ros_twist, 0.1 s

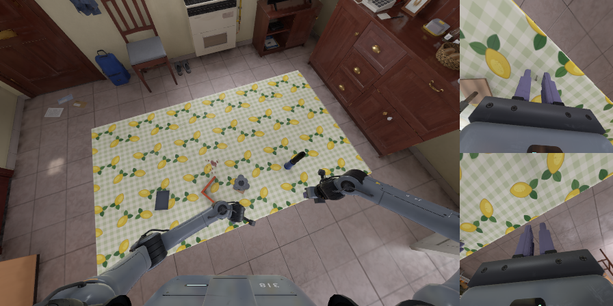R 299 -401 173, -1 0 -100, 0 -100 0, 16. L 207 -37 43, -4 -4 -100, -76 64 0, 24. Base. Head 0 69. Camera 216 0 984, 36 0 -93, 0 -100 0

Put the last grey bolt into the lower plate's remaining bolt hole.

right_twist: {linear: {x: 0.000, y: 0.000, z: 0.000}, angular: {x: 0.00, y: 0.00, z: 0.00}}
right_gripper: {position: 0.016}
left_twist: {linear: {x: 0.000, y: 0.000, z: -0.005}, angular: {x: 0.00, y: 0.00, z: 0.00}}
left_gripper: {position: 0.009}
cmd_vel: {linear: {x: 0.000, y: 0.000}, angular: {z: 0.00}}
head: {pan: 0.00, tilt: 0.00}
